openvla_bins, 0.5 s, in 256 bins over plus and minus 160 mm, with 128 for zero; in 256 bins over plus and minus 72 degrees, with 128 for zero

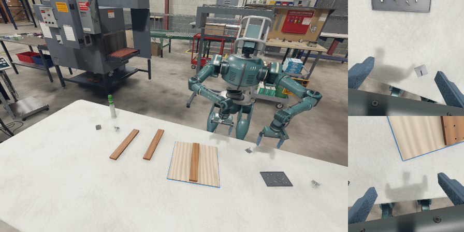R 304 100 1121, -4 82 57, -97 -17 18, 110. L 576 175 1034, -4 82 57, -99 -12 11, 110. Base. Camera 1595, 4 -82 -56

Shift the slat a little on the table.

128 128 128 128 128 128 255 128 128 128 128 128 128 255 140 101 128
